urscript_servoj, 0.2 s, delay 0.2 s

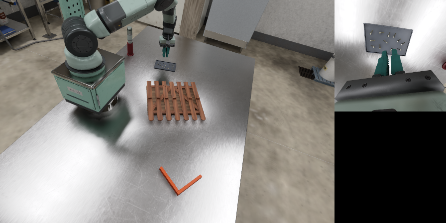R joints -48 64 36 86 133 -46 159, 188 488 86, 0 0 -100, -84 -54 0, 12. Camera 527 -560 773, -16 64 -75, 92 37 12
servoj([-0.8317, 1.1089, 0.6238, 1.5043, 2.3291, -0.7996, 2.7778])
rq_move(223)

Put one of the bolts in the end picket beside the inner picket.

servoj([-0.7963, 1.1158, 0.6709, 1.5517, 2.2534, -0.8001, 2.5389])
